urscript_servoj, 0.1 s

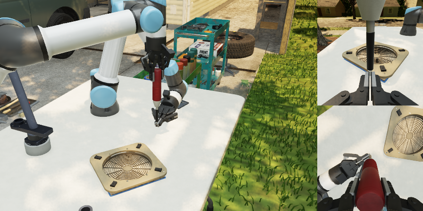R joints 51 37 45 82 92 81, 429 242 317, 3 -1 -100, -50 -87 0, 35. L joints -33 16 133 79 35 16, 432 265 95, 0 -98 -19, -100 0 0, 2. Camera 871 -792 732, -35 83 -44, 92 39 1
servoj([0.8940, 0.6490, 0.7813, 1.4351, 1.5984, 1.4136]) # right
rq_move(149) # right
servoj([-0.5765, 0.2836, 2.3169, 1.3731, 0.6026, 0.2850]) # left
rq_move(249) # left

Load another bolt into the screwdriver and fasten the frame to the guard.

servoj([0.8917, 0.6428, 0.7936, 1.4394, 1.5958, 1.4109]) # right
rq_move(178) # right
servoj([-0.5765, 0.2830, 2.3166, 1.3716, 0.6020, 0.2849]) # left
rq_move(255) # left
